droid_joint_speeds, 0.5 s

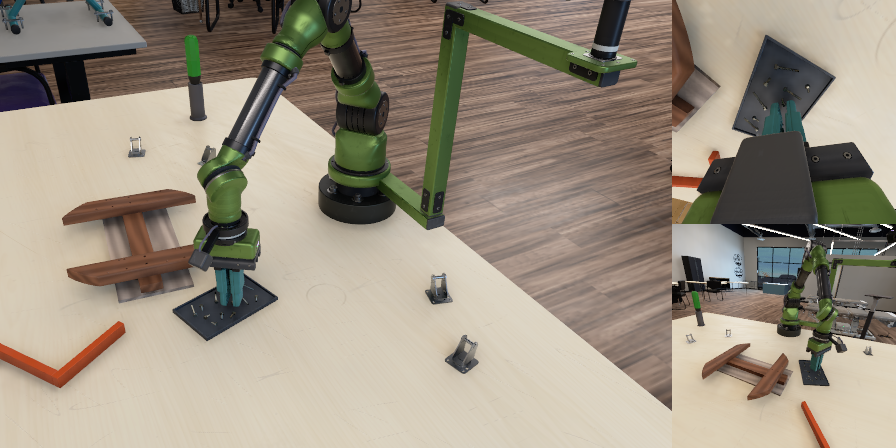R joints -38 34 -10 105 -4 49 134, 363 209 26, 0 0 -100, -83 56 0, 10. Camera 602 977 674, -42 -74 -54, -88 47 3

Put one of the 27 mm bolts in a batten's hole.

[0.01, 0.05, 0.01, 0.01, 0.03, -0.07, 0.01, 1.00]
